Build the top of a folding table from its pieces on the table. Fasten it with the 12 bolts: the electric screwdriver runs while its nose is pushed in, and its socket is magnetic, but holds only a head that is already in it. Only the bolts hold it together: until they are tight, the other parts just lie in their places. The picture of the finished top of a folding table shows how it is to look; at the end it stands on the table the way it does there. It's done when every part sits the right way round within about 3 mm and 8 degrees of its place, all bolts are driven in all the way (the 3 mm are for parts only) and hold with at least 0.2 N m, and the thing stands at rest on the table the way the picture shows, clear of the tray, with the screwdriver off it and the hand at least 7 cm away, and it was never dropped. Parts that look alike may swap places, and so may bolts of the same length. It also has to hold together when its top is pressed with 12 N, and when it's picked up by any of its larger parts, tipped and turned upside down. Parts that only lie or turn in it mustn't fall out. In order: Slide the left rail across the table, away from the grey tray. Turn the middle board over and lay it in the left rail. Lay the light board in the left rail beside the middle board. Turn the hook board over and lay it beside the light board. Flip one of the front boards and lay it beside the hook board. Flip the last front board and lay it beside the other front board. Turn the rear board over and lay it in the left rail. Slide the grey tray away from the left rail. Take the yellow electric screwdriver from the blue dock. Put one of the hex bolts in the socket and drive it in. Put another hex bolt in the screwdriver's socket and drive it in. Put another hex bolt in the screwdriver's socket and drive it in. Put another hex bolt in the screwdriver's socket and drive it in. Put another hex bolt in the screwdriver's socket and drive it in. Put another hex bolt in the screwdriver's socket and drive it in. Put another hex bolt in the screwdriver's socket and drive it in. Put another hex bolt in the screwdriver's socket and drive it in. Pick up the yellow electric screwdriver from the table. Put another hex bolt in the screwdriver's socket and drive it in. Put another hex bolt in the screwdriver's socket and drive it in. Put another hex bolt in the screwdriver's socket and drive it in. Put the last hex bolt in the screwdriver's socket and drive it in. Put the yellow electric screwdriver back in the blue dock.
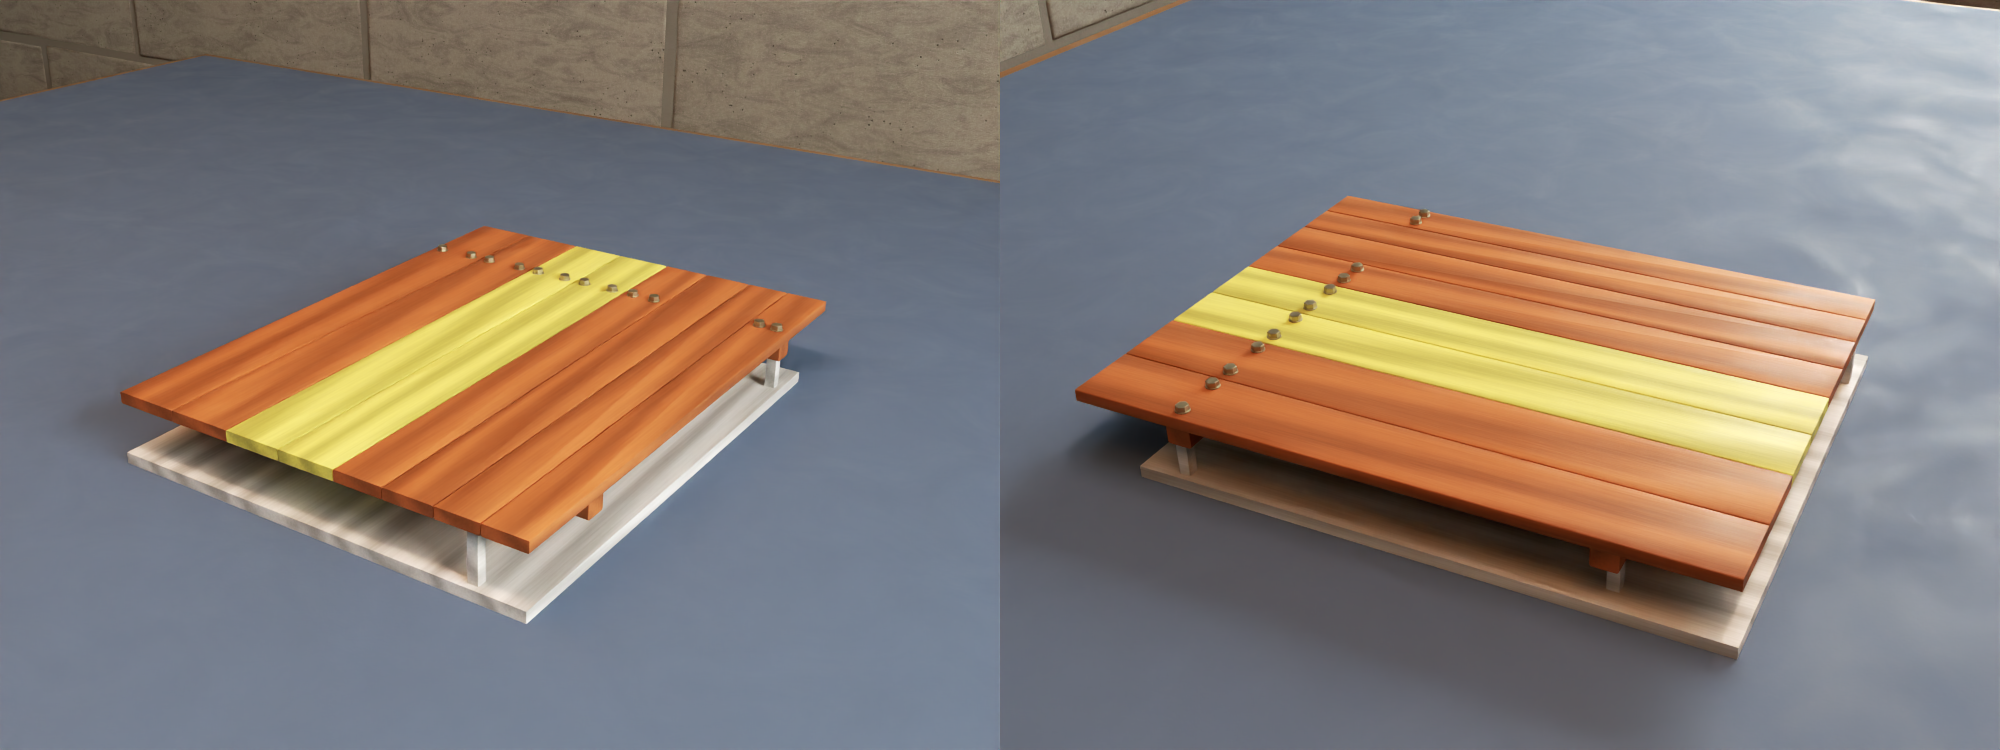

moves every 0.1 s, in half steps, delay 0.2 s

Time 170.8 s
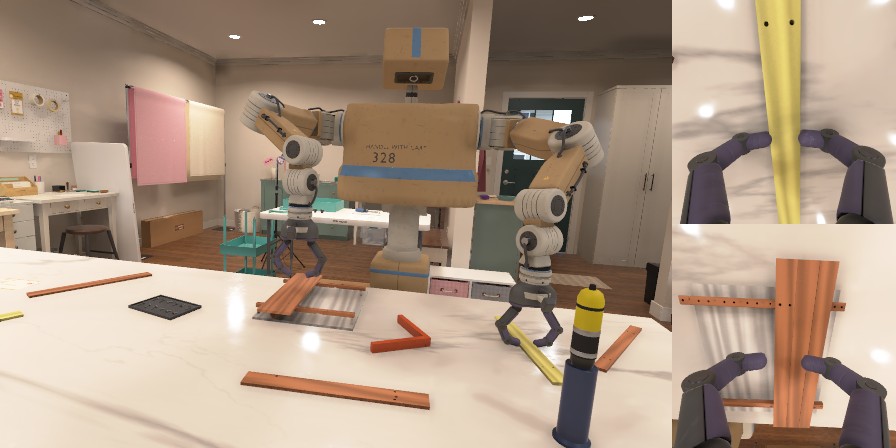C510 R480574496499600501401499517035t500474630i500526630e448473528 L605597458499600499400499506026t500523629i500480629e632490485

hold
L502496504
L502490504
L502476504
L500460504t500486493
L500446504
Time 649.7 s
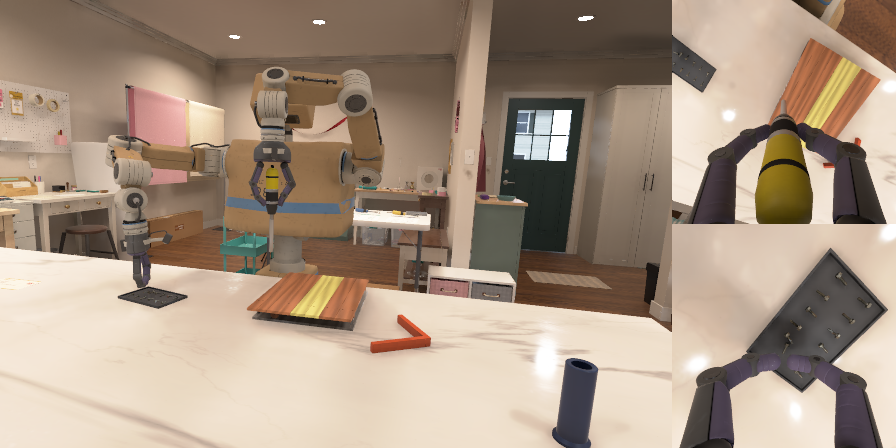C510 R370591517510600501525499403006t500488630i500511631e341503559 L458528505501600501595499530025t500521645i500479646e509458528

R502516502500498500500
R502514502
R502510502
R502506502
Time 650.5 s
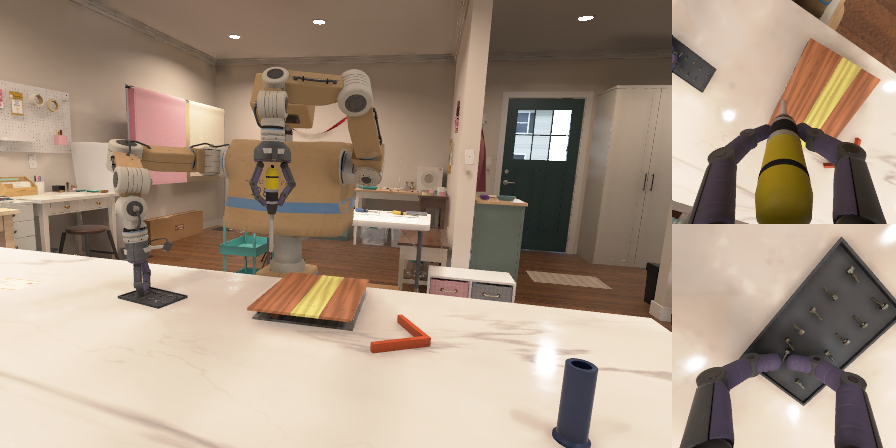C510 R370596517510600502526499403005t500489630i500510630e342505558 L458528505501600501595499530025t500521645i500479646e509458528

R502502502t500503499i500495498
R502504504t500505498i500493497
Ri500494497
R502502502i500495498
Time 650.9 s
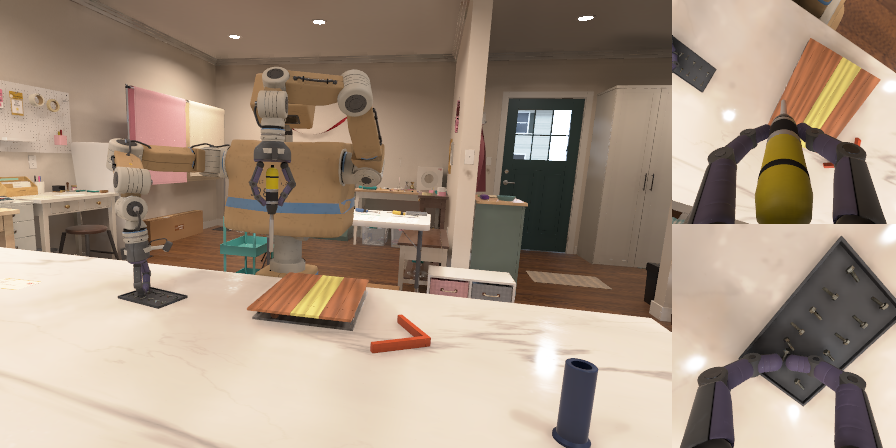C510 R370597517510600501526499403001t500491629i500509629e342505558 L458528505501600501595499530025t500521645i500479646e509458528

hold
hold
hold
hold
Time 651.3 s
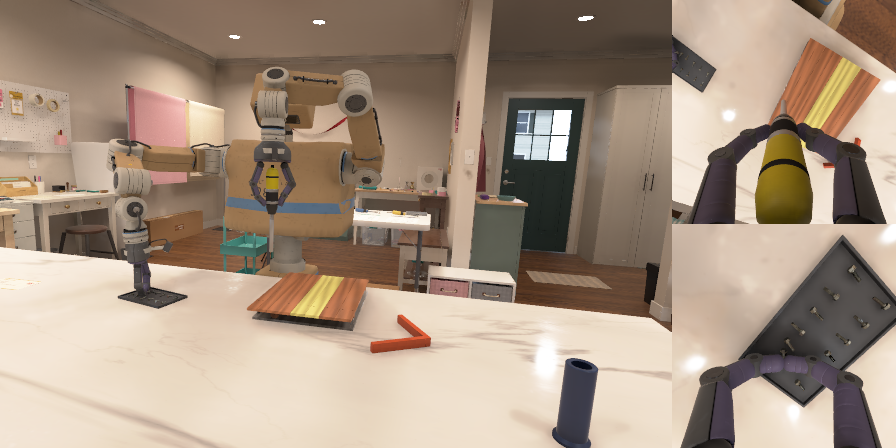C510 R370597517510600501526499403000t500492628i500506628e342506558 L458528505501600501595499530025t500521645i500479646e509459528

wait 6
R502500504i500496499
R502496504t500502500i500497499
R502490504
R502486502t500501500
R502484502t500502500i500497499
R502486502
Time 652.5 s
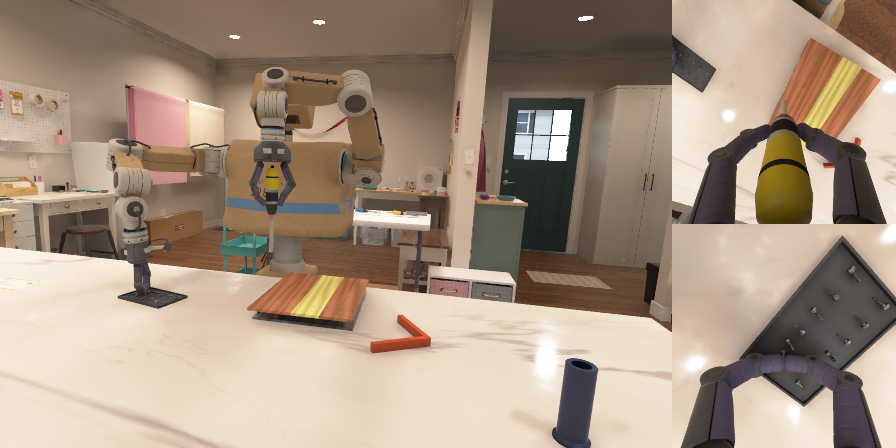C510 R370596517510600501526499403000t500492628i500506629e342505558 L458528505501600501595499530025t500521645i500479646e509459528

hold
R500494502i500496498
Rt500502499
R502496502
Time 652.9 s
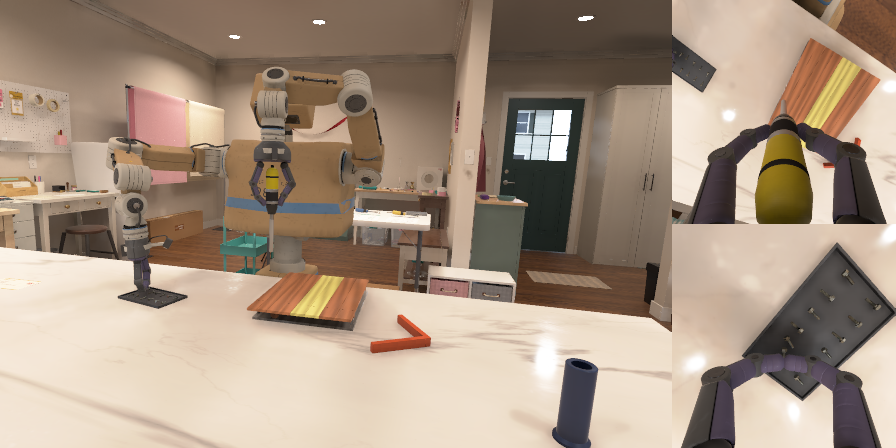C510 R370594517510600501526499403000t500493629i500507630e342504558 L458528505501600501595499530025t500521645i500479646e509458528

hold
hold
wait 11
R500488504500502500500 L500498502500506500500
R498476506500506500500 L498498500500516500500e493494509
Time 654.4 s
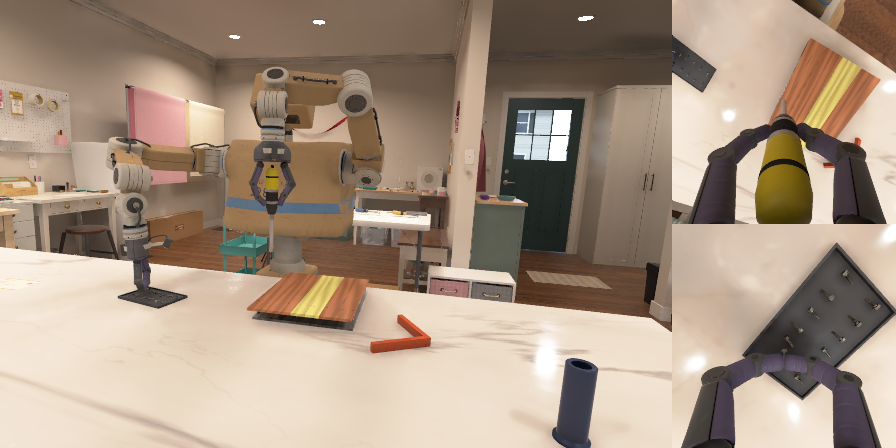C510 R370594517510600501526499403000t500493629i500507630e342504558 L458528505501600501595499530025t500521645i500479646e509458528

R495460508500510500500 L494498500500528500500e489486519
R493448513500514502500e493462513 L490498501500538500500e484486523
R484438521500518502500e486450523 L484500499500550500500
R474434532500522500500e477448536 L482500497500560500500
